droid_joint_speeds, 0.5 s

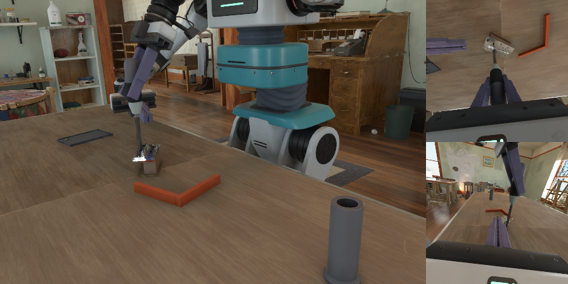R joints 26 50 -54 100 -41 37 -95, 427 -33 102, 17 97 -16, 98 -18 0, 2. L joints 95 25 -93 112 63 -86 89, 503 54 190, 51 0 -86, 0 100 0, 34. Torso joints 336. Base. Camera 829 835 323, -55 -78 -30, -81 59 -5

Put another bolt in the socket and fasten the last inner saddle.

[0.00, 0.00, 0.00, 0.00, 0.00, 0.00, 0.00, 1.00, 0.02, 0.00, 0.02, -0.01, 0.03, -0.01, -0.02, 1.00, 0.000, 0.000, 0.000, 0.000]
